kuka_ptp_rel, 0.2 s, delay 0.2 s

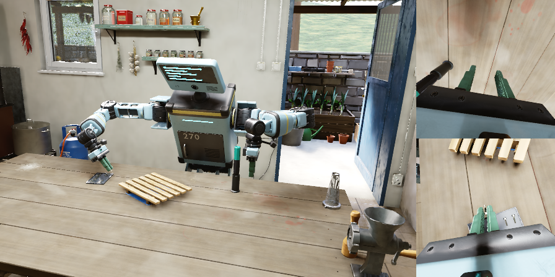R joints 119 96 -106 107 -58 73 -90, 346 -440 65, -6 57 -82, 100 2 -6, 8. L joints 144 66 -111 116 -81 87 139, 449 332 172, 0 0 -100, 100 0 0, 44. Torso joints 364. Base. Camera 1818 453 691, -94 -22 -26, -24 97 3

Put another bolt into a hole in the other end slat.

R: PTP_REL {A1 0.02, A2 -4.96, A3 2.85, A4 7.00, A5 -7.27, A6 1.12, A7 18.75}
R: GRIP(0.4)
L: PTP_REL {A1 0.03, A2 0.03, A3 0.01, A4 0.06, A5 0.00, A6 0.02, A7 0.03}
